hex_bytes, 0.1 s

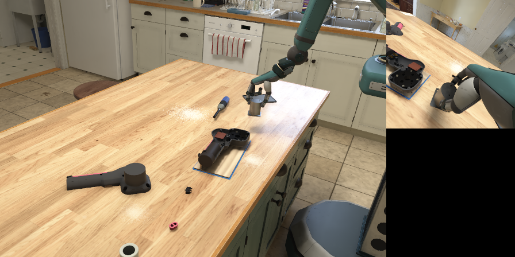R 277 529 1221, -11 96 -25, -91 0 42, 23, tips 15 22 124, 15 76 125, 6 45 63. Base. Camera 653, 2 47 88, 100 -4 0

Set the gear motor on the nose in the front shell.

8E083B83E80B804787E94800800800800800800800800800800800800
